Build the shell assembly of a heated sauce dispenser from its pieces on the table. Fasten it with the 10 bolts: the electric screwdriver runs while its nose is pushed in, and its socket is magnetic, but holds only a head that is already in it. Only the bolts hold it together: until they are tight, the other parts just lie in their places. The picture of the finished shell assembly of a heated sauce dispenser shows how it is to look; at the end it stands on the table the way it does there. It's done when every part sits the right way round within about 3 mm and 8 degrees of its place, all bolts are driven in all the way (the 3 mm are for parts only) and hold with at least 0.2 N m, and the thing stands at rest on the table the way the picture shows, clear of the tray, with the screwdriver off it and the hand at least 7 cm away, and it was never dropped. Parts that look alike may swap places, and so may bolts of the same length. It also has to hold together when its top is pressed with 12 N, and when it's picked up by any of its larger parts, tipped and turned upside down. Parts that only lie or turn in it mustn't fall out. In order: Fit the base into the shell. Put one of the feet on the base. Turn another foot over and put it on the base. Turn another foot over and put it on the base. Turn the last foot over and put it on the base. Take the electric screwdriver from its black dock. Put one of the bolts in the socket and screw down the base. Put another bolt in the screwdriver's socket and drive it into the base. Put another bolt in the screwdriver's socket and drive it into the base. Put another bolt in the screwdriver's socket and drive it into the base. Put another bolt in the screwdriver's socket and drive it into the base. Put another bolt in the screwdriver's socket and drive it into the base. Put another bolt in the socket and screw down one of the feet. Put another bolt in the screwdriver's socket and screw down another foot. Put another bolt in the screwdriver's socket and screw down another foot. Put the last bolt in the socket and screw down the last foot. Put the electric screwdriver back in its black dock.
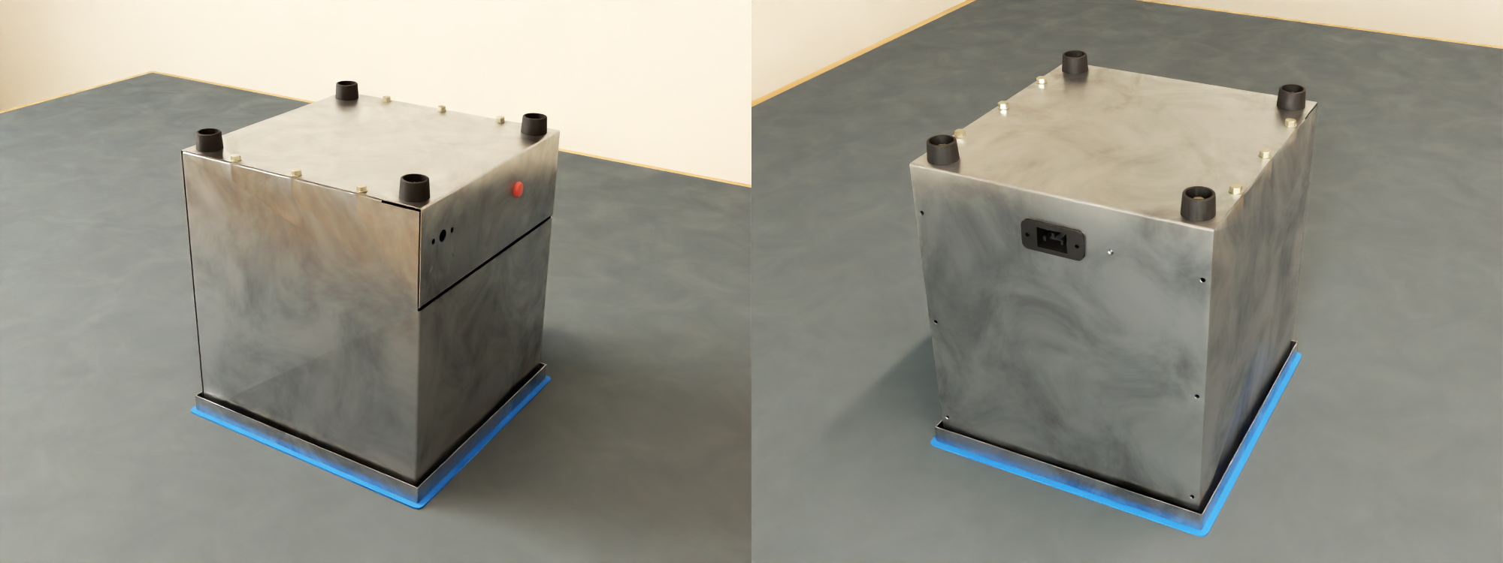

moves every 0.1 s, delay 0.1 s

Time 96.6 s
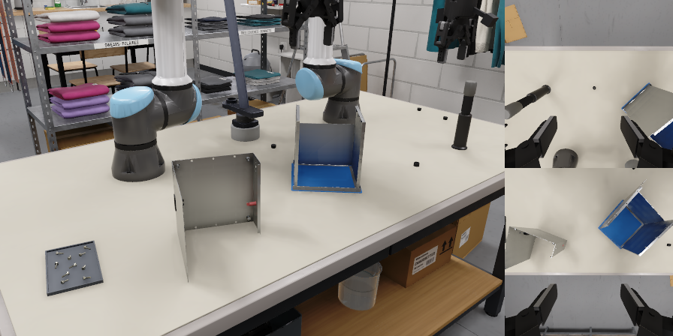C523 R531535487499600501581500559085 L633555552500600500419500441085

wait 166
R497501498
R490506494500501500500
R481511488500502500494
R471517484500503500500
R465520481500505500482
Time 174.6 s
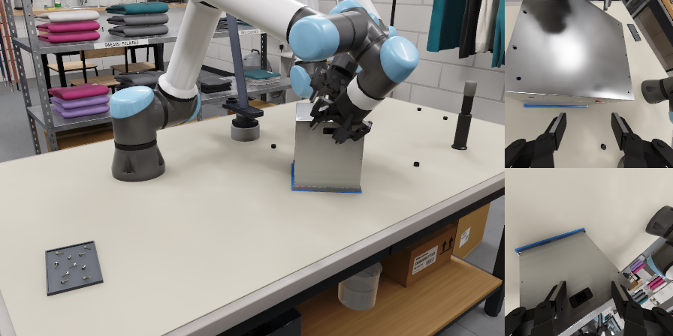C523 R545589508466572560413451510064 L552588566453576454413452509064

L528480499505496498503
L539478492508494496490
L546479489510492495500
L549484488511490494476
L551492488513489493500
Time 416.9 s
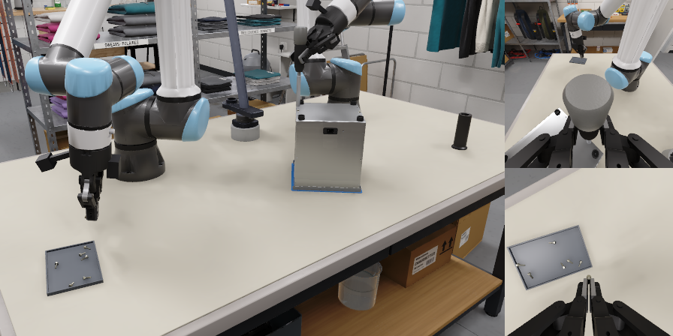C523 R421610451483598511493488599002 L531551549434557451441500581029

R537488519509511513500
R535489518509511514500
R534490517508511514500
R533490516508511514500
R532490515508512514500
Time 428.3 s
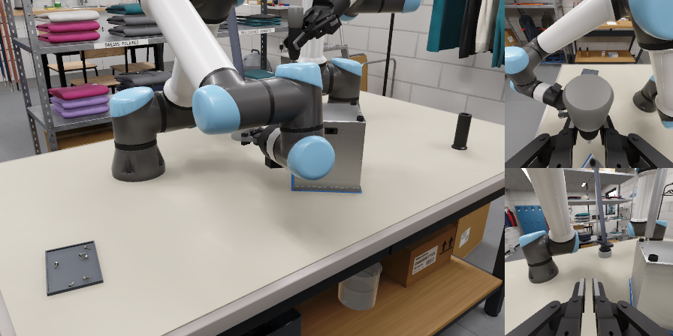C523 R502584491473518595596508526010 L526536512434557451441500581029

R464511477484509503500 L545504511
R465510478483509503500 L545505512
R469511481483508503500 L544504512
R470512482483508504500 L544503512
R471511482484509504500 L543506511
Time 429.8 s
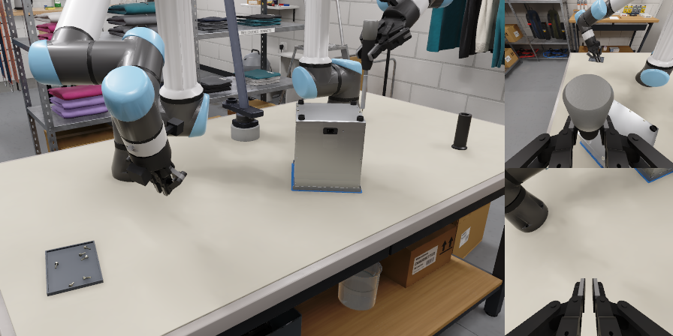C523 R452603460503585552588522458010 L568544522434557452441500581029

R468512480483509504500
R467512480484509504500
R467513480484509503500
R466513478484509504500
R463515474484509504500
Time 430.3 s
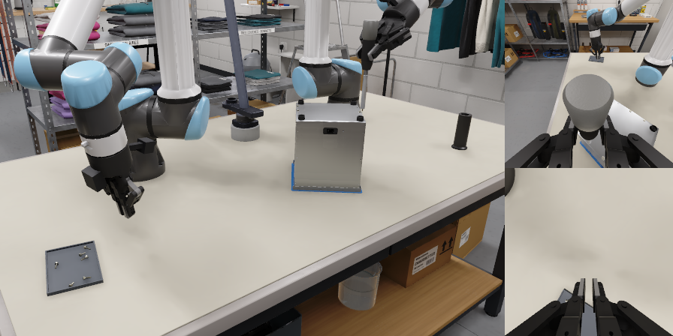C523 R434610449504597525578512438010 L568544522434557452441500581029

R462517472484508504500
R464519474487507503500
R470518478490505502500
R480518485494503502500
R491516493
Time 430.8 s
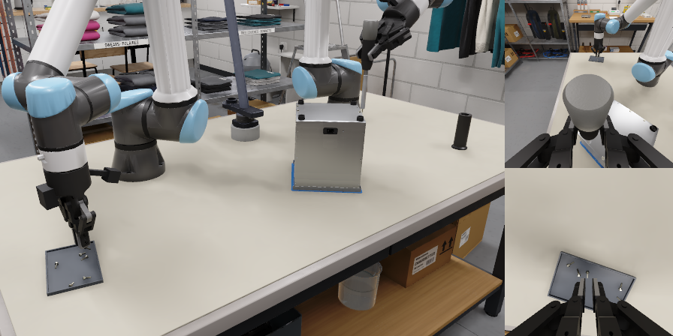C523 R416620436501600503568501427010 L568544522434557452441500581029

R498512499
hold
hold
hold
hold
hold
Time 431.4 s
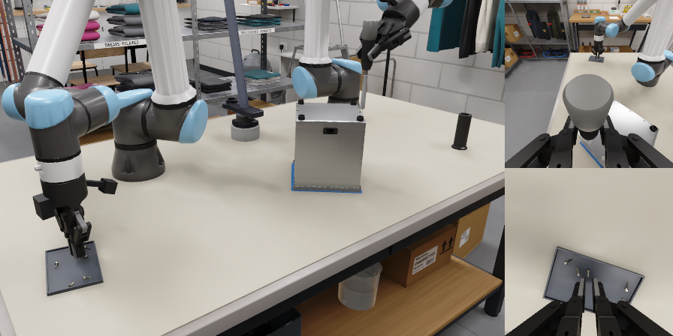C523 R415624436500600502568501427010 L568544522434557452441500581029

hold
hold
hold
hold
hold
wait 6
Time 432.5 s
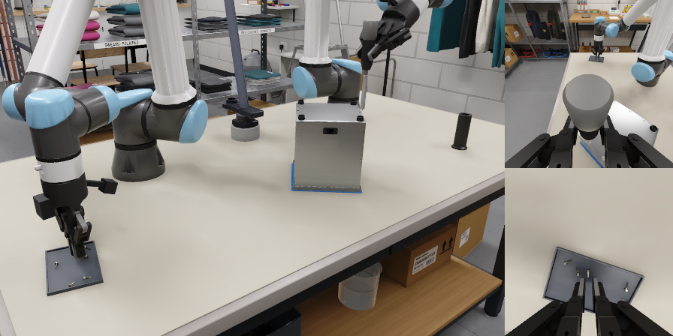C523 R415624436500600502568501427010 L568544522434557452441500581029

hold
hold
hold
hold
hold
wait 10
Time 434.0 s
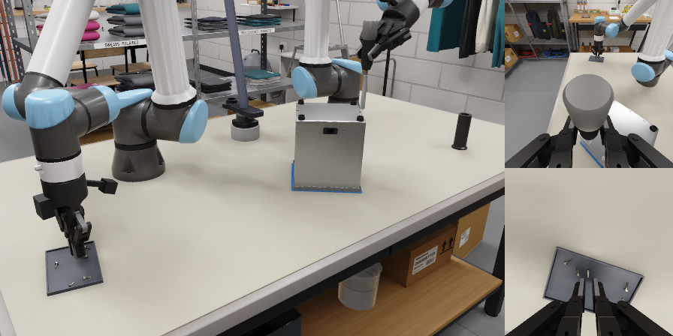C523 R415624436500600502568501427010 L568544522434557452441500581029

hold
hold
hold
hold
hold
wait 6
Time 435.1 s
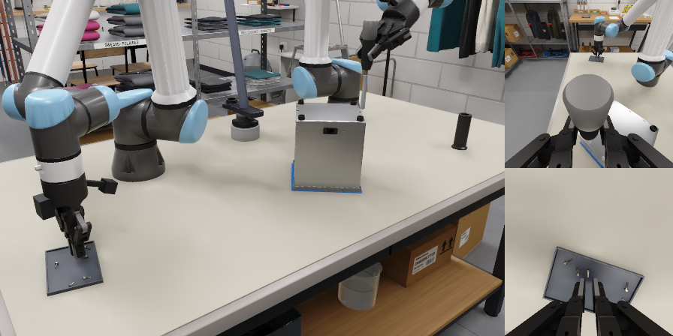C523 R415624436500600502568501427010 L568544522434557452441500581029

hold
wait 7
R500501500499500500503 L500500500
R500504500 L500502500
R500506500500500500496 L501503500
R500506499 L501503500
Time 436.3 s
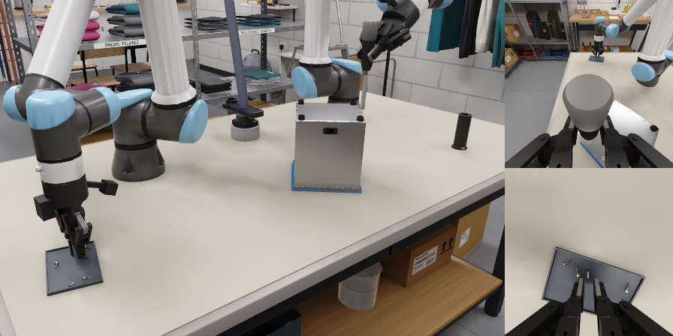C523 R415625436500600501568501427012 L568545522434557452441500581029

R501504500 L500502500
R501503501 L500502500
R501503501 L501501501
L501501501
R501501501 L500501500
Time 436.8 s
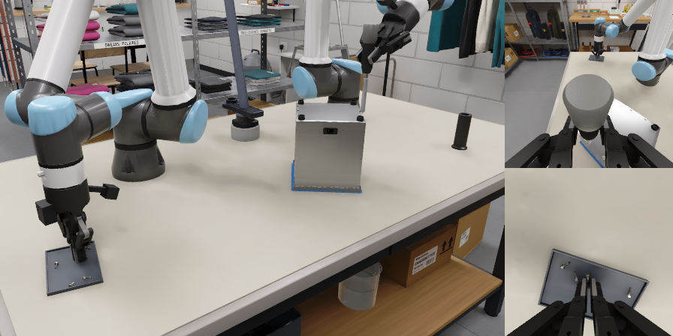C523 R415627436500600501568501427005 L569546522434557452441500581029

R501501502 L500501499
L501501500
R500501501 L501501500
L500501500
L500501500
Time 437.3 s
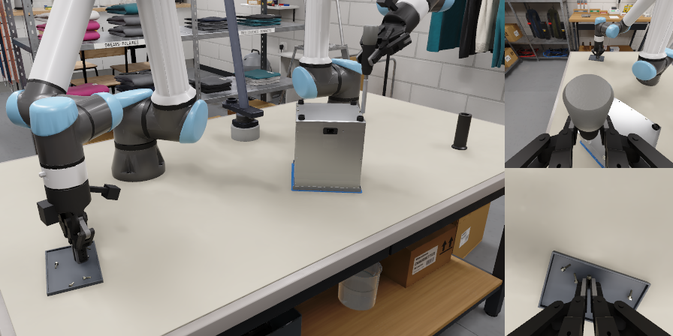C523 R415627436500600501568501427005 L569547522434557452441500581029

L500501501
hold
hold
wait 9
R500500500500500500495
L500501499
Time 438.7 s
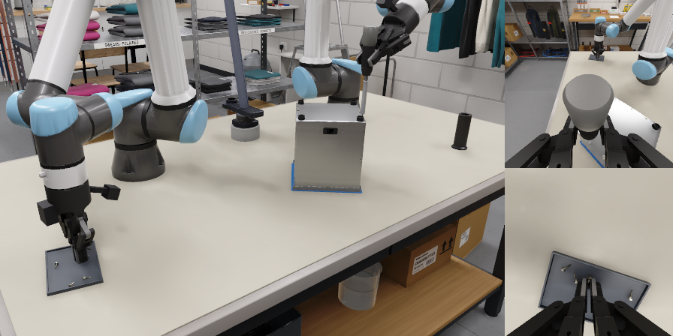C523 R415627436500600501568501427005 L569548522434557452441500581029

L500503499
L501503499
L501502499
L500501501
L498502504
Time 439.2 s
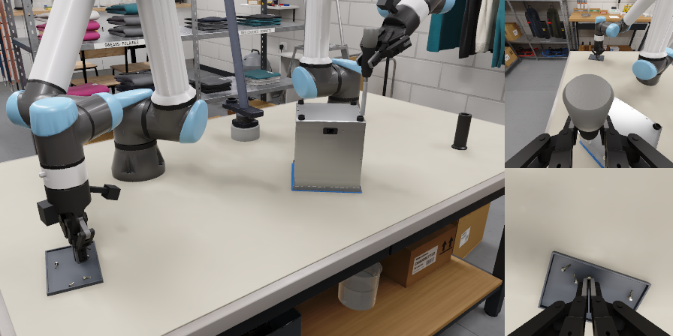C523 R415627436500600501568501427002 L569549522434557452441499581029

L499502503
L502501501
L501501499
R500499500 L498502497
R500498500 L498502498
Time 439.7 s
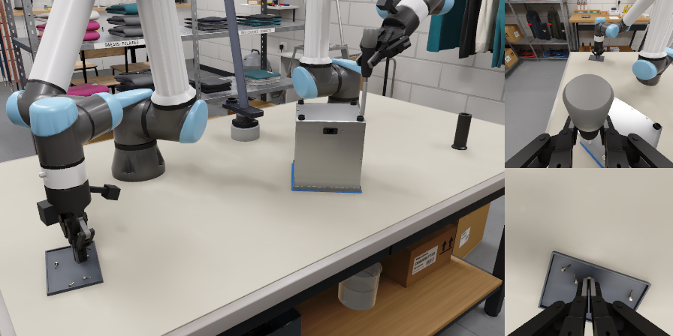C523 R415627436500600501568501427002 L569549523434557451441500581029

R501496500 L500501501
R502487500 L501502501
R504477501501499500500 L501503501
R515471509505497499500 L500503501
R528471518510494498500 L500504500
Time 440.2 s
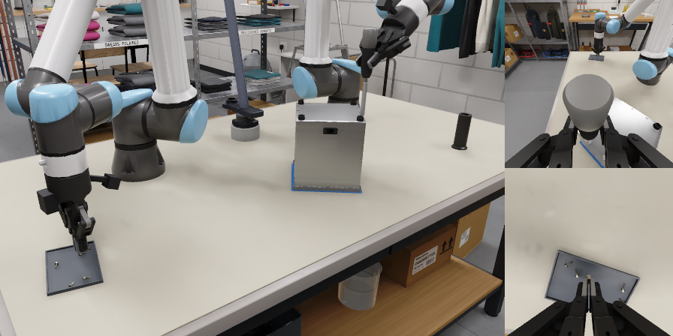C523 R417620437500600502569501428002 L569549523434557451441500581029

R537474523514492497500
R542478525516491496500
R541482525517490496500
R536486524517490496500
R535488523518490496500
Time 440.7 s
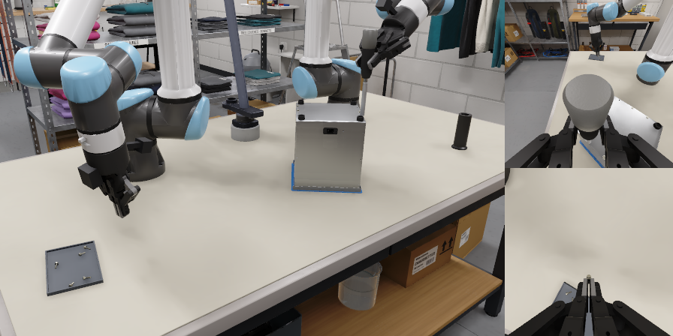C523 R437607449503596527580514442002 L569549523434557451441500581029

R534489521518491496500 L500503500
R533489520518490496500
R532490519517490495500
R532491518517491495500 L499503500
R531491517518491496500
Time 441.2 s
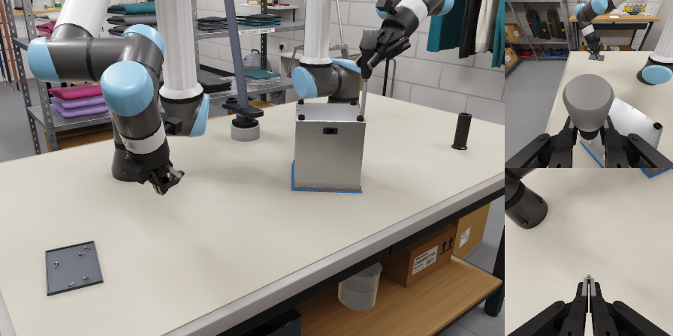C523 R455601460502584555590522463002 L569550523434557451441500581029

R529490517518490496500 L499503500
R528489518518490496500
R528489519517491496500
R528489520517491496500
R529489519517490497500
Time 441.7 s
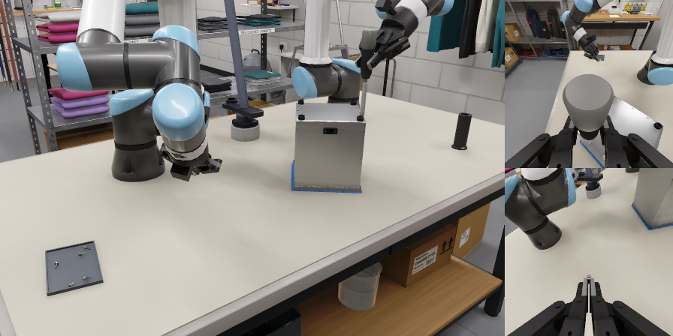C523 R470595470495564577596524487002 L568550523434557451441501581029

R530488518517490497500
R530488518518491496500
R529488519518491496500
R531487519517491497500
R533486519517491497500
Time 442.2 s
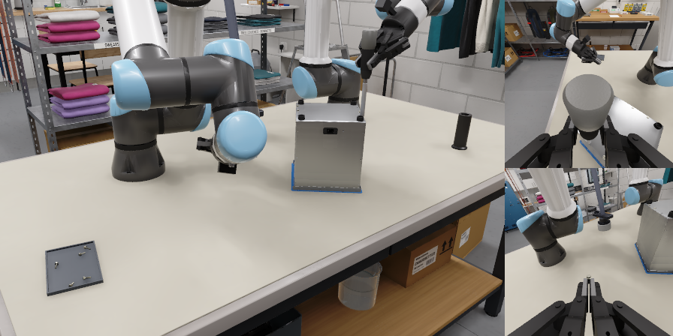C523 R486588480483539590598518511002 L568550523434557451441501581029

R536486521517490496500
R540487523518490496500
R542486527517491497500
R543485532516492498500
R532488534511495498500
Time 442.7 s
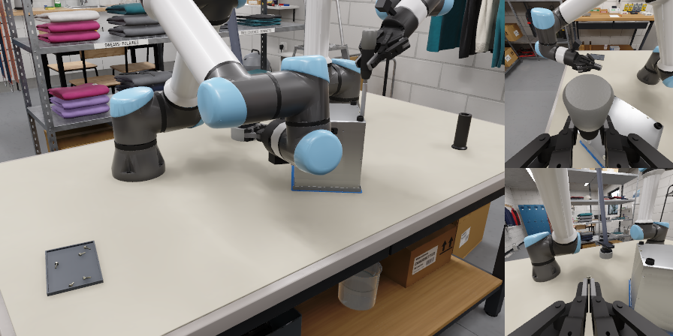C523 R507580492467514593595505532002 L568550523434557451441501581029

R520493533507497499500
R507498526
R498501519
R496501510501501500500
R499501503
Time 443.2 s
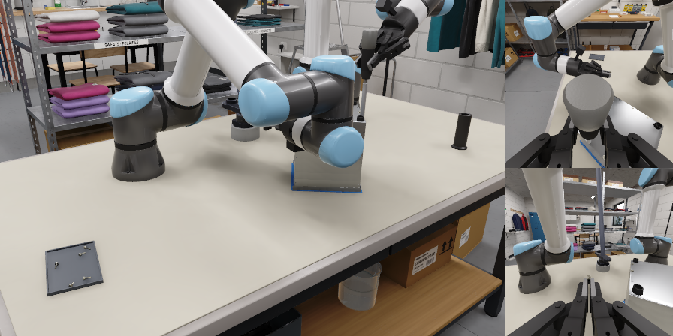C523 R513577506463506593593501537002 L568550523434557451441501581029

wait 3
R500500500
L500503500
L500504500
L500505500
hold
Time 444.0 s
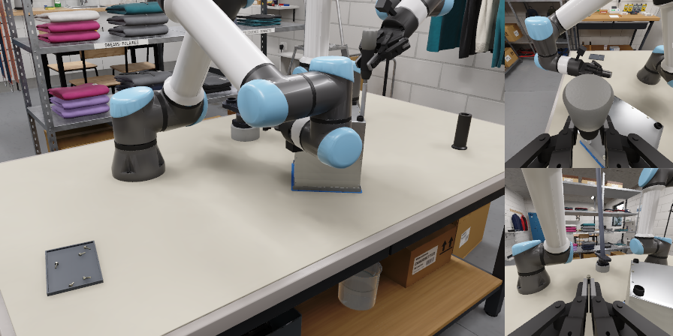C523 R513577506464506593593500536002 L568550523434557451441500581029

hold
hold
hold
hold
hold
